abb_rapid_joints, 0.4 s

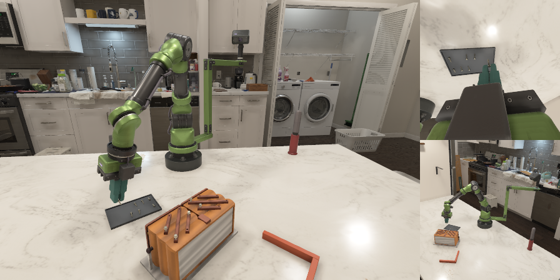R joints 39 26 -30 109 -14 52 -75, 138 -385 89, -18 -14 -97, -6 -99 16, 6. Camera 634 -599 417, -59 74 -33, 78 62 0
MoveAbsJ [38.8,26.2,-29.8,109.0,-14.3,52.2,-74.5], vmax, fine, tool0;
g_MoveTo 5.9;

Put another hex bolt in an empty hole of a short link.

MoveAbsJ [20.9,29.5,-31.7,97.6,-36.0,75.4,-76.0], vmax, fine, tool0;
g_MoveTo 0.0;
